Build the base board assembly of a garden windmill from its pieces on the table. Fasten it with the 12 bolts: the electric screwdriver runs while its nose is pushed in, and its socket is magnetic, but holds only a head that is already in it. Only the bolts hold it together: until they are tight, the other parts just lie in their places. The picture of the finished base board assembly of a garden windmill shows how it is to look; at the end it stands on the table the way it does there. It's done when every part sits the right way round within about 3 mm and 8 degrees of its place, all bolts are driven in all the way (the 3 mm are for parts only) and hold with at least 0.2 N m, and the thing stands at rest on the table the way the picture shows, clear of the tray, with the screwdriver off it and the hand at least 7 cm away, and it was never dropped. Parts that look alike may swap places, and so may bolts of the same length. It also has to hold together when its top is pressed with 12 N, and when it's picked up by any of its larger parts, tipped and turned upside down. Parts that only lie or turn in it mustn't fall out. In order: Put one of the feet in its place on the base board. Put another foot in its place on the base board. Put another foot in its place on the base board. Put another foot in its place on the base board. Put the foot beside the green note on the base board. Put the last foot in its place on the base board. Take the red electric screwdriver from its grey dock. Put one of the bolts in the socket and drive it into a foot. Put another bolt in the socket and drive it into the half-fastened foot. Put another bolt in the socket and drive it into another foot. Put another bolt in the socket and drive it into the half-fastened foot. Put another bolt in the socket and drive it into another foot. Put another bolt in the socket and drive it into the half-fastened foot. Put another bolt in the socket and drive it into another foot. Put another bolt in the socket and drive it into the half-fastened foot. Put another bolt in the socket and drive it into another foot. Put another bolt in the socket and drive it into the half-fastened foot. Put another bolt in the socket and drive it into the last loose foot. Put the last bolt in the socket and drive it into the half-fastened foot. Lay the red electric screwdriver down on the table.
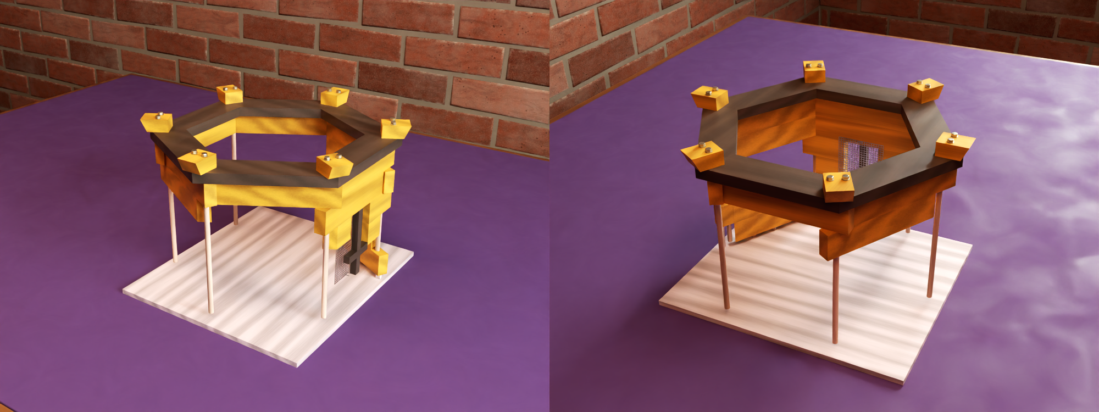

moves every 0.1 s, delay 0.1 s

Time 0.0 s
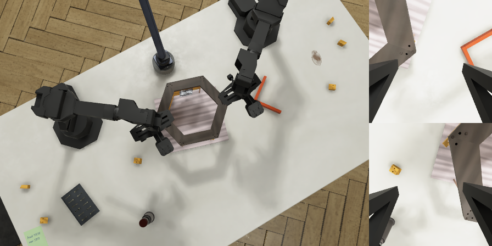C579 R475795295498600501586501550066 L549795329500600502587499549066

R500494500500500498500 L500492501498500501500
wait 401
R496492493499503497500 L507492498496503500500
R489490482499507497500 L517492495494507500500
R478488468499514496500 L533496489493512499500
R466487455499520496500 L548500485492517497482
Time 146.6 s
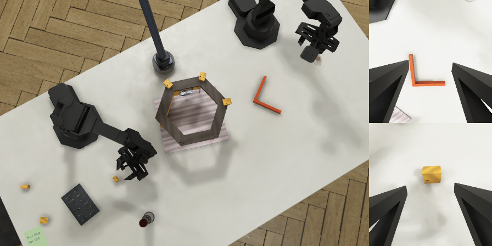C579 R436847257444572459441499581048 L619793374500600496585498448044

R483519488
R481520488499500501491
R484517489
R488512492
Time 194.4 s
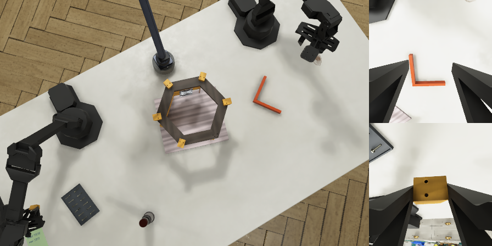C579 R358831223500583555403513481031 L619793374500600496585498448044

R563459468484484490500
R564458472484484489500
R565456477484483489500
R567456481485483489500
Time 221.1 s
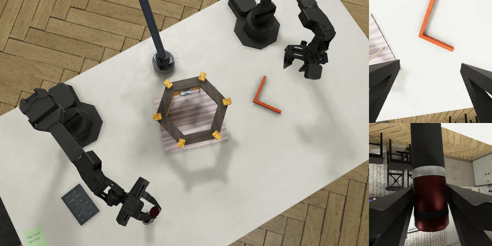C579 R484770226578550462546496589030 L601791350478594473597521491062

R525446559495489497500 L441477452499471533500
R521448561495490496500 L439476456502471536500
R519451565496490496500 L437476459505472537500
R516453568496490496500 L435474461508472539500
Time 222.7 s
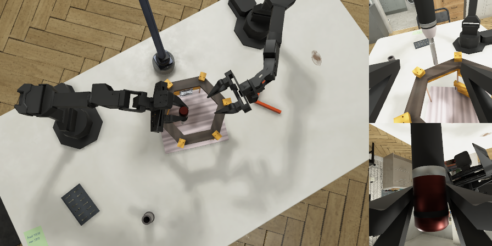C579 R505751302586551495507497600030 L524768312416530455460521589062

L475486493506497510500
L486488495
L494489497
L498489498498500502500
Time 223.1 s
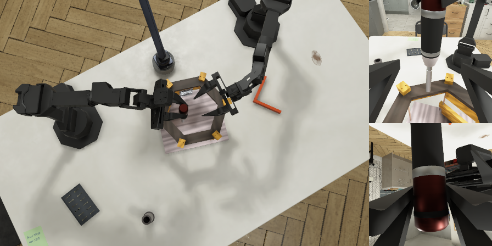C579 R505753304586551495507498600030 L514766310414524455454503589062

hold
hold
hold
hold
hold
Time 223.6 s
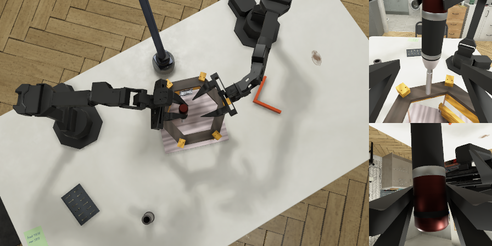C579 R505753304586551495507498600030 L514766309414524455454502589062

L497490500
L490491497497500502500
L481492493497500503494
L474493491
L471492490497501502492
L472490489
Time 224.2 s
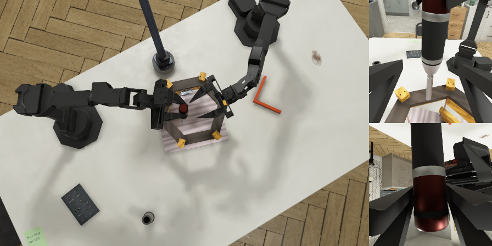C579 R505753304586551495507498600030 L510767307414523455454503589056

L475489489497500501494
L481488491
L486488494
hold
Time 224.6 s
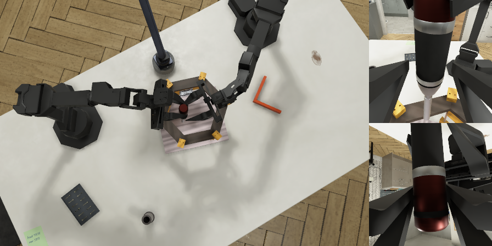C579 R505753304586551495507498600030 L501767304413522455455503589044

hold
L499489499
L499489500498500502460
L499489500498500502460
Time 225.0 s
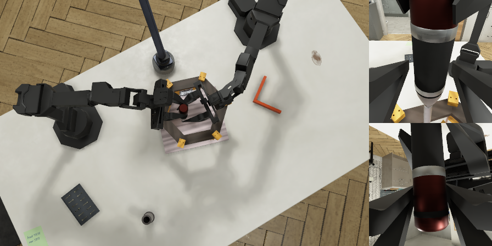C579 R505753304586551495507498600030 L500767303414522455455503589044

L500488500498500502461
hold
hold
hold
L500488501
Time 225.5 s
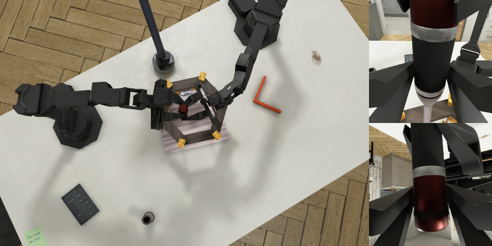C579 R505753304586551495507498600030 L499767303413522455455503589030

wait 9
R493484502500500495526
R494486502500500496500 L499487500
R494488502 L499486500497500502500
R495491502
R493490502500500498500
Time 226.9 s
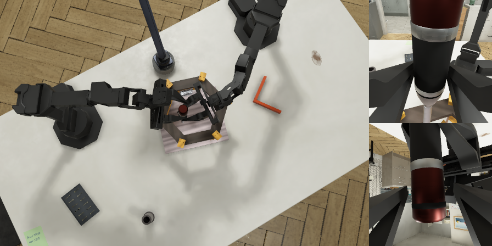C579 R505752304586550494507498600051 L499768302414523455455503589030

R487486503
R480483503
R473478504500500498500
R469476503
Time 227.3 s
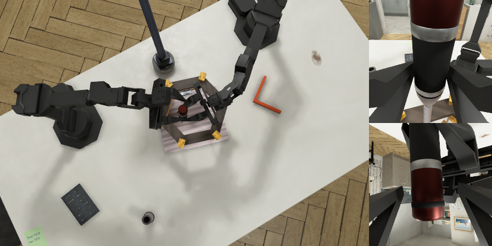C579 R503752304586551494508498600056 L499768302414523455455503589030

R469476503
R471478503500499498500
R476482502
R482486502
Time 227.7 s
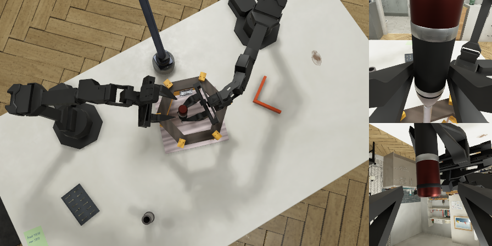C579 R496747305586551494508498600056 L499768302414523455455503589030

R487489500
hold
hold
hold
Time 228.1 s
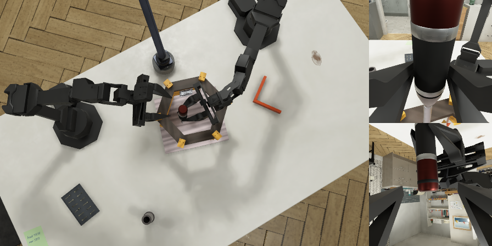C579 R492746305586551495507498600056 L499768302414523455455503589030

hold
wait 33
R492492497498500498500
R485493491496501500500
R482500480493501503500
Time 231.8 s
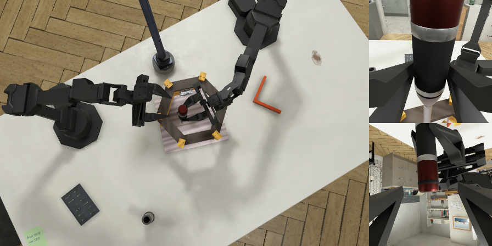C579 R492746305586552495507499600056 L499768302414523455455503589030

R486513466488502508500
R492526455485502511495
R493535449484501514500
R493541445485501515495
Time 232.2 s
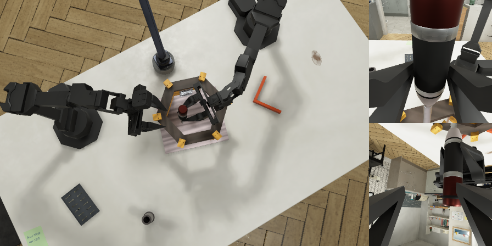C579 R488751295580558487507513599051 L499768302414523455455503589030

R490543443486500516500
R487543444487500516495
R485543447488499516500
R481543449489499516495
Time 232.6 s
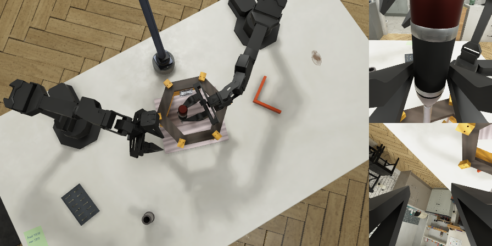C579 R485765277569569477502530595042 L499768302414523455455503589030

R477542450490498516500
R472542451492498517495
R469542451493497517500
R466543453495497517495
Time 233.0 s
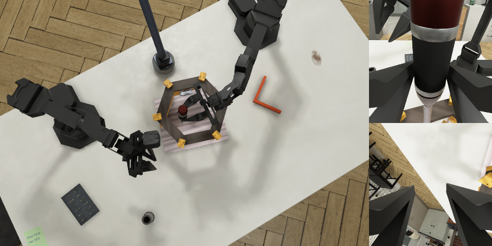C579 R478779261555578470492541591032 L499768302414523455455503589030

R464544456496496516500
R461544459497496516495
R458543461498496516500
R456541462499495516495
